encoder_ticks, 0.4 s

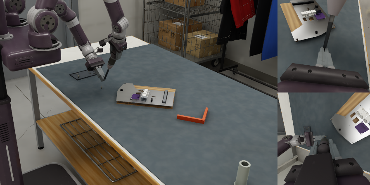R joints 4 23 45 90 72 32 -77, 461 -101 233, 19 49 -85, 19 -87 -46, 36. L joints -4 54 81 20 78 48 34, 441 -3 64, 8 -74 -67, -99 -12 1, 1. Torso joints 826. Base. Camera -435 -1485 845, 54 71 -45, 80 -60 2
2088,2314,2558,3070,2864,2413,1171,36,2001,2664,2972,2272,2933,2597,2433,1,826,0,0,2048

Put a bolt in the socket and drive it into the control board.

2091,2311,2559,3071,2867,2416,1169,27,2002,2663,2973,2271,2937,2603,2431,0,826,0,0,2048
